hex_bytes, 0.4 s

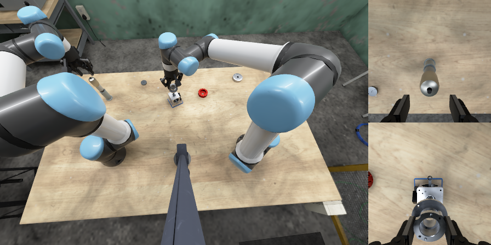R -68 661 518, 0 100 -1, -89 0 -46, 41. L -548 579 541, 0 100 0, -100 0 -6, 56. Camera 839, 0 92 38, 100 0 0

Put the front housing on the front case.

80B807877800800800A188017FF800800800800599
